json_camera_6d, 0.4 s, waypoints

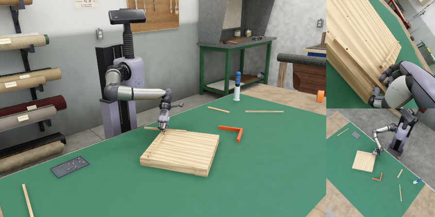R 11 121 1381, 4 93 37, -31 36 -88, 9, tips 14 24 90, 15 54 91, 5 36 62, -8 34 55. Base. Camera 654, -4 -93 -37
{"arm": {"position": [0.011, 0.121, 1.381], "rotation": [0.949, 0.077, -0.306, -0.313, 0.362, -0.878], "gripper": 0.009, "thumb": [0.014, 0.024, 0.090], "index": [0.015, 0.054, 0.091], "middle": [0.005, 0.036, 0.062], "ring": [-0.008, 0.034, 0.055]}, "base": [0.000, 0.000, 0.000]}

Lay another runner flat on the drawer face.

{"arm": {"position": [0.012, 0.122, 1.381], "rotation": [0.952, 0.074, -0.298, -0.305, 0.363, -0.881], "gripper": 0.003, "thumb": [0.015, 0.029, 0.089], "index": [0.016, 0.049, 0.090], "middle": [0.005, 0.036, 0.059], "ring": [-0.008, 0.034, 0.052]}, "base": [0.000, 0.001, -0.001]}
